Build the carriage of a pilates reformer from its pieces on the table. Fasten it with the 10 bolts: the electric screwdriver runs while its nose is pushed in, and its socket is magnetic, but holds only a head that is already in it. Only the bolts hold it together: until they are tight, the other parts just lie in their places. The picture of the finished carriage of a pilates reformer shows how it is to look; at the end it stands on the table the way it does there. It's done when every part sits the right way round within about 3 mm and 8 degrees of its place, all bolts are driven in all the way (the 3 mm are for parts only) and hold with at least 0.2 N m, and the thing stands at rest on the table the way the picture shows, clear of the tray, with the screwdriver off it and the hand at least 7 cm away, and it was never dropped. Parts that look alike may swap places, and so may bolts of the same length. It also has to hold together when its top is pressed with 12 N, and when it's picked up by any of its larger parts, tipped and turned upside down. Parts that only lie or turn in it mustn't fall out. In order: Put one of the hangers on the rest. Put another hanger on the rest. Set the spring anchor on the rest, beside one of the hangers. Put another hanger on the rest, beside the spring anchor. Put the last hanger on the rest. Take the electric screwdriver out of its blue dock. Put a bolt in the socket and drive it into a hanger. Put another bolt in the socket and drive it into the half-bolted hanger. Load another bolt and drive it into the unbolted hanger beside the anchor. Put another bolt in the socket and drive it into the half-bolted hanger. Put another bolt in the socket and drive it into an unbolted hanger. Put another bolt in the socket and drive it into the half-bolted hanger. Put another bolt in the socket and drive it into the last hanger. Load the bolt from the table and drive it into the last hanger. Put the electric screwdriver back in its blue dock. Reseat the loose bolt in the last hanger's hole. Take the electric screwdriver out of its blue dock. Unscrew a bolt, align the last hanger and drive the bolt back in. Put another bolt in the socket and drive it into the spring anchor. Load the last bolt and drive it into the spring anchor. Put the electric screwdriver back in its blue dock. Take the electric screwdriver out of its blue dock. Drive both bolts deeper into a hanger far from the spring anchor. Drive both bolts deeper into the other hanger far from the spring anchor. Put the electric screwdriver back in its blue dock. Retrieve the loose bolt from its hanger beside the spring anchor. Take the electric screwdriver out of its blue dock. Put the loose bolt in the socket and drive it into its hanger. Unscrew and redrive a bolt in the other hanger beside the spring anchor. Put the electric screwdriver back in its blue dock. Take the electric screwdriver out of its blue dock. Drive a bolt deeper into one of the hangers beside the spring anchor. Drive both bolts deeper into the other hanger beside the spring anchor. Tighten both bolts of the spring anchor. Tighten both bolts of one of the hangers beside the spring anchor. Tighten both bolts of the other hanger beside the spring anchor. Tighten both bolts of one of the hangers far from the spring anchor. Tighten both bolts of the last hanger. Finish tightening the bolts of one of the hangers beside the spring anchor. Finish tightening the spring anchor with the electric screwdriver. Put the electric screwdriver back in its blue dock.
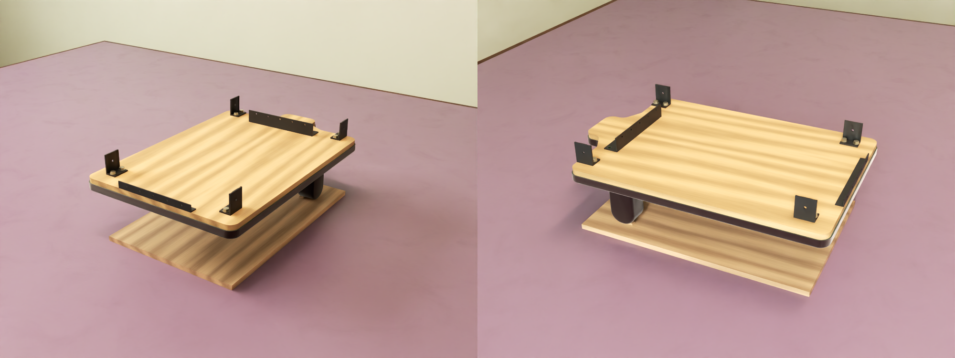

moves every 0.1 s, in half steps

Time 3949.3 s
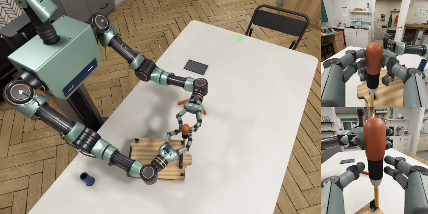C556 R517719359566496575575501434035t500473645i512526646m488525646e408713351 L519706361464502407407499536027t500521645i512477646m488477646e470710453

Rt500504500i500496500m500495500
Rt500504500i500496500m500495500
Rt500504500i500496500m500501500
Rt500504500i500501500
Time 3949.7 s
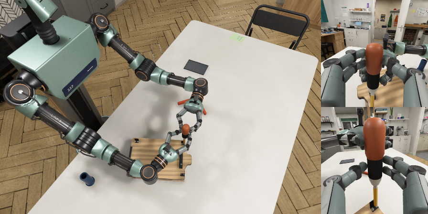C556 R517719359566496575575500434028t500478645i512523646m488522647e408712351 L519706361464502407407499536027t500521645i512477646m488478646e470710453

Rt500502500i500498500m500497499
Rt500514495i500487496m500486496
Rt500525487i500477491m500476491
Rt500531483i500473489m500473489
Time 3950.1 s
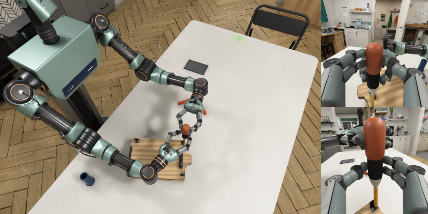C556 R517719359566496575575501434024t500481645i512522646m488521646e408713351 L519706361464502407407499536027t500521645i512477646m488478646e470710453

hold
Ri500473489m500473489
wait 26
Lt500469485
hold
hold
hold
hold
hold
hold
hold
hold
Lm500527488
hold
hold
hold
hold
hold
hold
hold
hold
hold
hold
hold
R500496503 L500498503
R504496505 L502498503
R504498505 L502498503
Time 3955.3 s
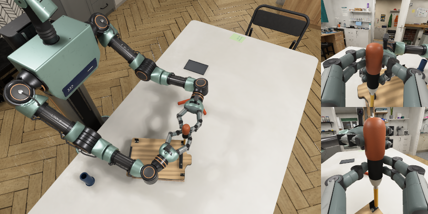C556 R518719359566497575575501434023t500481644i512521646m488521646e409712351 L520706361464502407407499536027t500521645i512477646m488478646e470710453

L501498502
R497498502 L498500501
R497500502 L496500501
R497502502 L497502502
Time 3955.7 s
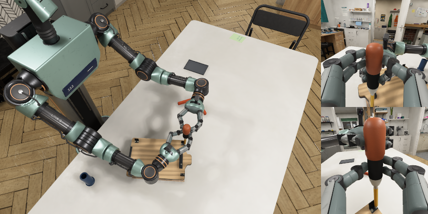C556 R518719359566496575575501434023t500481644i512521646m488521646e409712351 L520707362464502407407499536027t500521645i512477646m488478646e470710453

R496500501 L497502502499500498500
R496500501 Li500527489
R496502501t500529485 L496502501
R497502502
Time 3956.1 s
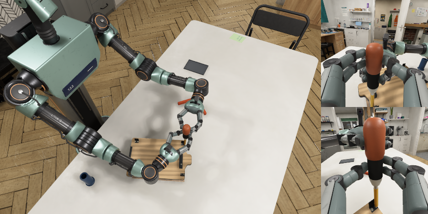C556 R518720360566496575575501434023t500481644i512521646m488521646e409711351 L520708362464502407407500536027t500521645i512477646m488478646e470710453

R497502502 L498502501
R498504501 L498504501
R498508501 L497508502
R498512501 L498510501
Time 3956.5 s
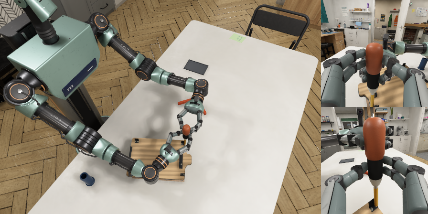C556 R518721360566496575575500434023t500481644i512521646m488520646e410711351 L520709362464501407407500536027t500521645i512477646m488478646e470710453

R498512501 L497512500
R497510502 L497510500
hold
Ri500473488
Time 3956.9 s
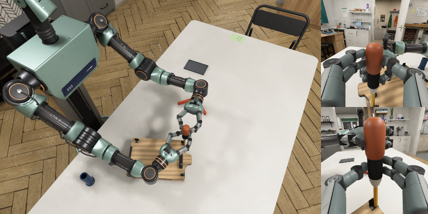C556 R518722360566496575575500434023t500481644i512521646m488520646e410711351 L520709362464501407407500536027t500521645i512477646m488478646e470709453

hold
Lt500467484i500524491m500525490
Lt500467483
R500500500 L497500500i500525490
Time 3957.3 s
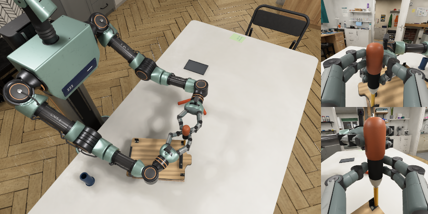C556 R518722360566496575575500434023t500482644i512521646m488521646e410711351 L520710362465501407406500535027t500522645i512478646m488479645e470710453

R500496500 L498496501
R500494500 L498492501t500468484m500526489
R498494501 L497494502
hold
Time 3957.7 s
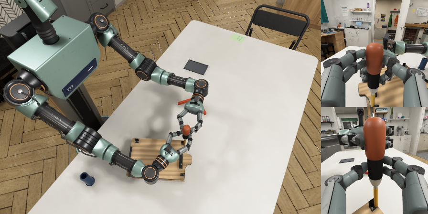C556 R518721360566496575575501434023t500481644i512521646m488520646e409711351 L520709362464501407407500536027t500522645i512478646m488478645e470710453

hold
hold
hold
hold
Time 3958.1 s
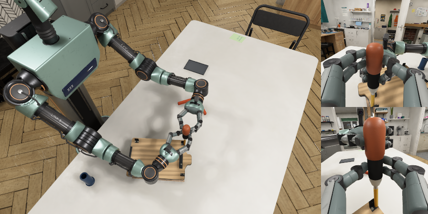C556 R518721360566496575575501434023t500481644i512521646m488520646e409711351 L520709362464501407407500536027t500522645i512478646m488478645e470710453

Rm500473488
hold
hold
R498500501 L497500500
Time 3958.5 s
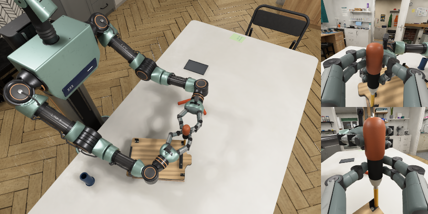C556 R518721360566496575575500434023t500481644i512521646m488520646e409711351 L520709362464501407407500536027t500522645i512478646m488478645e470710453

R498502501 L497504500
R498506501 L497506500
R498508501 L497508500
hold
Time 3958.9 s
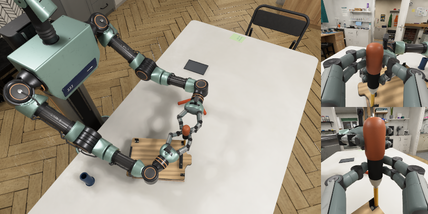C556 R518722360566496575575500434023t500481644i512521646m488520646e409711351 L520710362464501407407500536027t500522645i512478646m488478645e470710453

hold
R498498501 L498498501
R498494501 L498494501
R498492501 L498492501
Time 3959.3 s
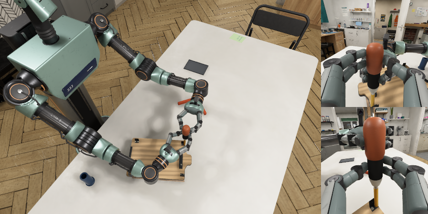C556 R518722360566496575575500434023t500481644i512521646m488520646e409711351 L520709362465501407407500535027t500522645i512478645m488479645e470710453

L497492500
Lt500467483
hold
hold
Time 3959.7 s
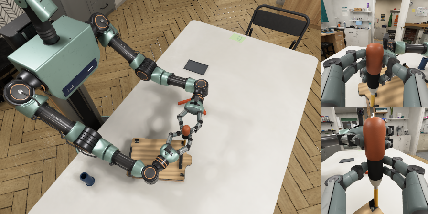C556 R518721360566497575575501434023t500481644i512521646m488520646e409711351 L520709362464502407407500536027t500522645i512478645m488479645e470710453

R497496502
hold
hold
Rt500522490i500479492m500479492
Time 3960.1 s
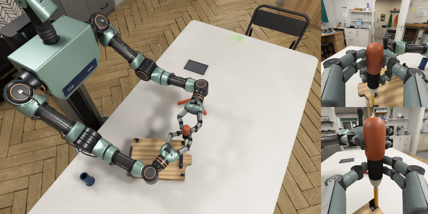C556 R518721360566496575575501434023t500481644i512521646m488520646e409712351 L520709362464502407407500536027t500522645i512478645m488478645e470710453

R498496501500494500500t500508497i500492498m500493498 L497496502500494500500m500525490
R500496500500488500500t500499500i500501500m500501500 L496496501500488500500
R498494501500490500500t500498500i500502500m500502500 L496494501500490500500
Rt500498500i500503500m500503500
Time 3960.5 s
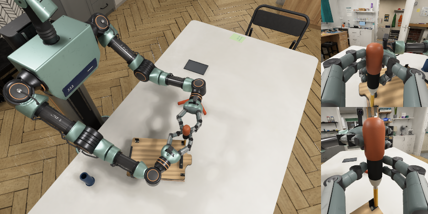C556 R518721359562496579579501438027t500479645i512523646m488522647e413706349 L520709362470502405405499530027t500522645i512478646m488478646e467713455

Rt500497500i500504500m500504500
R495494504t500491500i500507500m500507500
R494494502t500492501i500505500 L497494502
R496494501
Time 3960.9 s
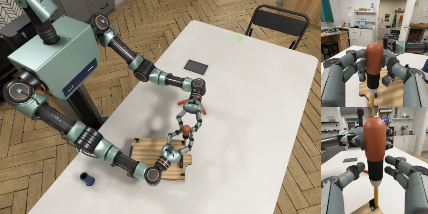C556 R518721360561496579579501439040t500471645i512528646m488528647e412707349 L520709362470502405405499530027t500522645i512478646m488478646e467713455

L497492502
R497494502i500501500 Li500525490
L496490501
R497492502 L496492501
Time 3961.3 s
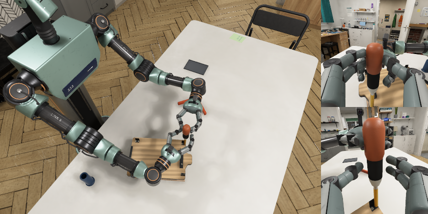C556 R518720360561496579579501439043t500470645i512530646m488530647e412706349 L520708362470502405405500530027t500522645i512478646m488478646e467713455

R497492502500502500500 L497492500500502500500
R496490501500506500500 L498492501500506500500
R494492502500508500500 L498490501500508500500
R494490502500508500500 L498490501500508500500
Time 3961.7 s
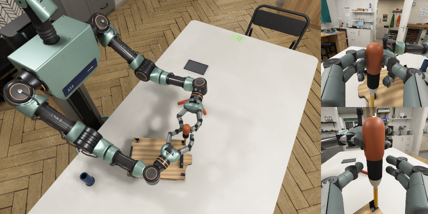C556 R518719359564497577577501436043t500470645i512530646m488530647e410710350 L520707362467502406406499533027t500522645i512478646m488478646e469711454

R494492502500506500500
L497494502
L497496502
hold
